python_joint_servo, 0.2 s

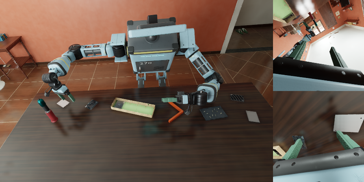R joints 113 95 -83 82 -76 89 10, 380 -638 81, 3 22 -97, -39 -89 -22, 104. L joints 80 36 -44 96 -49 52 69, 542 46 201, 0 -100 0, 71 0 71, 72. Torso joints 320. Base. Camera 1164 -58 887, -72 -6 -69, -1 100 -8
right.servo_j([1.974, 1.657, -1.447, 1.430, -1.326, 1.554, 0.175])
right.gripper.move(0.104)
left.servo_j([1.399, 0.623, -0.759, 1.681, -0.852, 0.901, 1.209])
left.gripper.move(0.072)
torso.move(0.320)
base.move(0.000, 0.000, 0.000)

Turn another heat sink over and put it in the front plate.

right.servo_j([1.933, 1.653, -1.433, 1.344, -1.443, 1.520, 0.198])
